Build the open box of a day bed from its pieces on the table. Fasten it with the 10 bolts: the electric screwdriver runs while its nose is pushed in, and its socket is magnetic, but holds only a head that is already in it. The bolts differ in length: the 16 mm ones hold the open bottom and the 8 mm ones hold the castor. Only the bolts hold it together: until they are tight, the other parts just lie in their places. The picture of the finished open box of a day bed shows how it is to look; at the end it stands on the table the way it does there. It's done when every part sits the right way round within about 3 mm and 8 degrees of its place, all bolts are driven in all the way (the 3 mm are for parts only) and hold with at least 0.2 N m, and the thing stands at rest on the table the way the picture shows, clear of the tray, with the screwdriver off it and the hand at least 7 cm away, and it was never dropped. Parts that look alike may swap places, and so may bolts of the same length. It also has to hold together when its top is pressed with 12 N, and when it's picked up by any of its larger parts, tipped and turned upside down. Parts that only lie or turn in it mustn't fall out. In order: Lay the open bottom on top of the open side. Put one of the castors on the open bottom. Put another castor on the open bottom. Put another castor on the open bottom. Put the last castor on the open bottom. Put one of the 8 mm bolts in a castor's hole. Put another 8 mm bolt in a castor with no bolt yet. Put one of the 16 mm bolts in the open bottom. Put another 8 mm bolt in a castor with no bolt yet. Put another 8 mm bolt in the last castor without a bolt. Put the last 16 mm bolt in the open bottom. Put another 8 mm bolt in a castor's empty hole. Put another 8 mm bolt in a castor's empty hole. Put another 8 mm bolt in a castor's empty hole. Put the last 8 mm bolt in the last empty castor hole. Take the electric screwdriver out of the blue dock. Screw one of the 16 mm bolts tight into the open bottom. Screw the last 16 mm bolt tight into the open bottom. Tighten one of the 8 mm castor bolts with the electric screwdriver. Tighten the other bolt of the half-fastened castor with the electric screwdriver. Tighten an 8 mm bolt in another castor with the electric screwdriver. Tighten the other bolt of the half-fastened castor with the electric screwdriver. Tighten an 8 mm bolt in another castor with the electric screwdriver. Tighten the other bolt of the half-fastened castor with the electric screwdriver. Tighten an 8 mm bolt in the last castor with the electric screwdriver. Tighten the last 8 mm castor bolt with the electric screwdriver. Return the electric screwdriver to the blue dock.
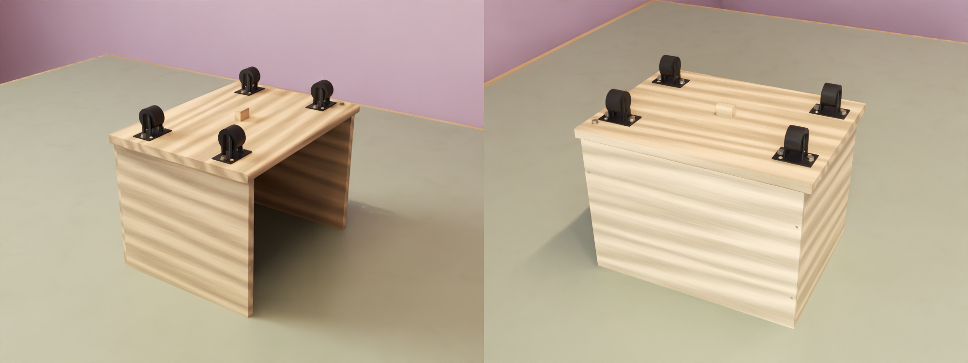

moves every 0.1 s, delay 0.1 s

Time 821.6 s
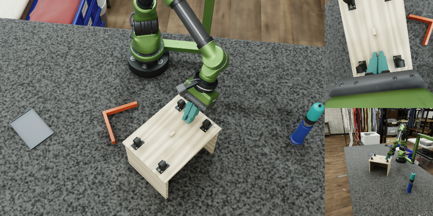C558 R516732385471591470429500570006e489648457

R500497500493500507520
R501497501487501514500
R501497501482500519500
R502497501478500522500
R502497501477500523500
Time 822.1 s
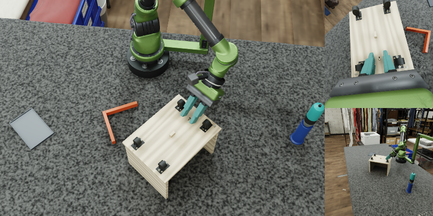C558 R517731386452573452429500571026e493649457

R503497501477500522500
R503497500479500521500
R502498500484499516500
R501499500490499510500
R500499500495500505500
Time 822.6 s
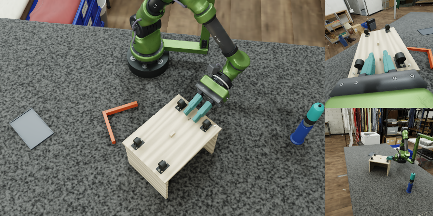C558 R518730386433531432429500570026e508655449

hold
hold
hold
hold
hold
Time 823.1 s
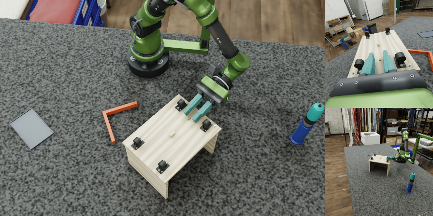C558 R518730386432527432429500571026e510657448

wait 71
R500500500500500500484
R500501500
hold
R499502501
hold
hold
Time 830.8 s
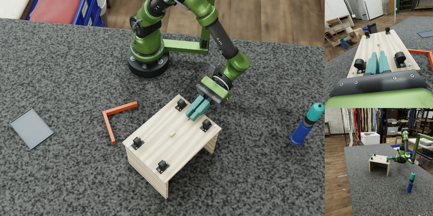C558 R518730387432528432429500571010e510657448

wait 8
R500500500500500500490
hold
hold
hold
hold
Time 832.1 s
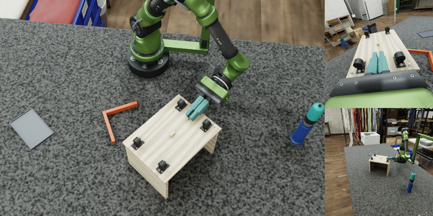C558 R518730387432528432429500571006e510657448

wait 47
R500499500
R500497500
R499493498502501500500
R497488494505503500500
R493486488510506499500
R490485483515509498500
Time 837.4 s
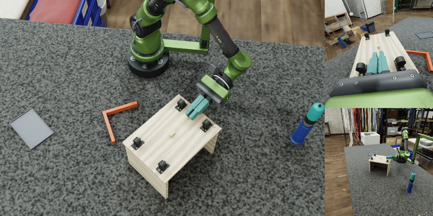C558 R517726385430531435431496573006e508656449

R486487478520511496500
R482490475523512494500
R478493474524512492500
R476495475524510489500
R474496476523508485500
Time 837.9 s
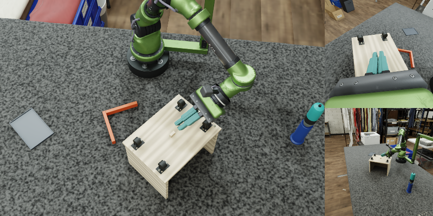C558 R508721372425559469446472579006e503656444

R472497478521507482500e479509477
R470497480518505479500
R468497483516503476500
R466498487511501474500
R465499490506499473500
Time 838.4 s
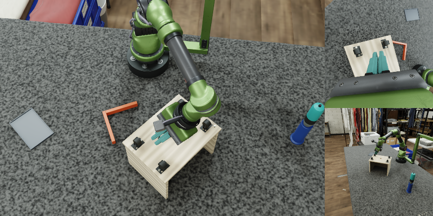C558 R491719361453588502441467573006e492661433

R467502494502498473500
R469505497499498475500
R475511500497498480500
R482517501496498485500
R490518502497499491500
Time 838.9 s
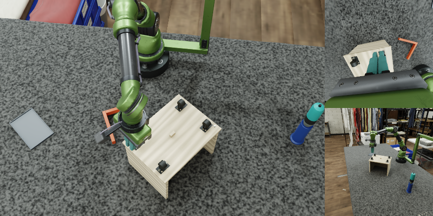C558 R475723359495600501429495571006e473659435

R497516502
R500512501500500499500
R500507501
R499503501
hold
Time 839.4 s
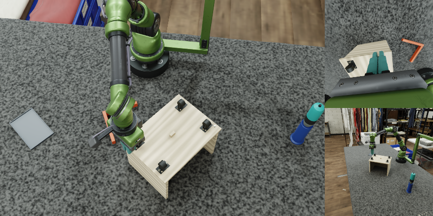C558 R474729360501600500429501570006e469659437

hold
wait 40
R501503501
R503506503501500500500
R503506503
R502504502
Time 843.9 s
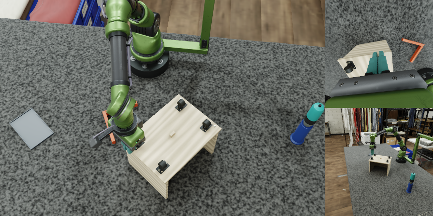C558 R474730361500600500429500570006e469659437

R501502501
R500502500
R500503500
R499503500
R499502500
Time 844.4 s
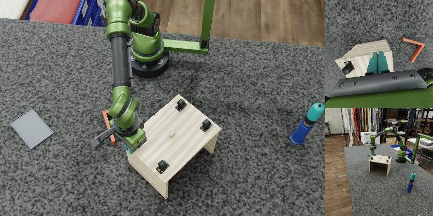C558 R475732361500600501429500570006e470659437

hold
hold
hold
hold
hold
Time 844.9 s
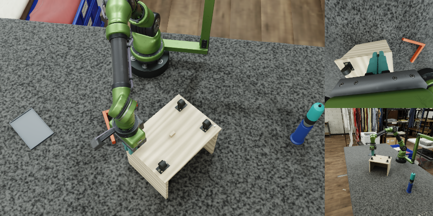C558 R474733361501600501429500570006e469659437

hold
hold
hold
hold
hold
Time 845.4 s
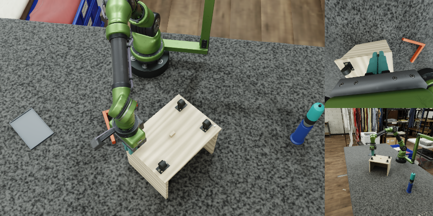C558 R474733361501600501429500570006e469659437

R500501500
hold
hold
R500500500500500500514
R500500500500500500507
